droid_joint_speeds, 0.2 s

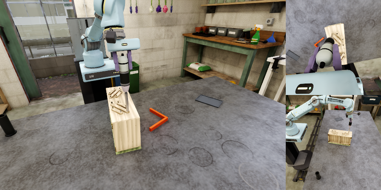R joints -15 58 -42 44 12 85 149, 786 9 360, 27 -3 -96, -11 -99 -1, 33. Torso joints 586. Base. Camera 1273 -111 521, -81 34 -48, 40 92 -2

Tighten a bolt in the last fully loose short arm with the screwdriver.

[0.00, -0.04, -0.01, -0.03, -0.04, 0.08, -0.02, 0.72, 0.000, 0.000, 0.000, 0.00]
